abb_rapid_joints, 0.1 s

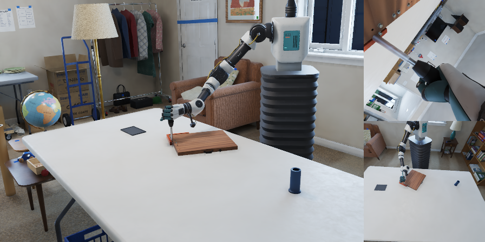R joints -4 43 54 -85 -36 55, 388 -712 158, 3 -100 -4, 100 3 1, 0, tips 35 64 102, 20 38 68, 6 37 67, -9 34 62, -23 34 57. Torso joints 420. Base. Camera 2206 -254 692, -94 -17 -29, -17 98 -4
MoveAbsJ [-3.8,43.2,53.7,-85.0,-35.8,54.8], vmax, fine, tool0;
g_MoveTo 0.0;
Set_thumb [34.7,64.5,102.2];
Set_index [20.0,37.9,67.9];
Set_middle [5.8,37.2,67.4];
Set_ring [-9.5,34.0,61.8];
Set_little [-23.0,33.9,56.9];
Set_torso [420.2];
Set_base [0.0,0.0,0.0];

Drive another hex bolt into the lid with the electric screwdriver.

MoveAbsJ [-4.8,44.0,55.8,-82.2,-36.0,52.4], vmax, fine, tool0;
Set_thumb [33.8,66.9,101.0];
Set_index [21.3,46.8,56.9];
Set_middle [6.1,45.2,56.4];
Set_ring [-9.5,43.0,51.9];
Set_little [-23.5,42.2,51.4];
Set_base [0.0,0.1,0.0];
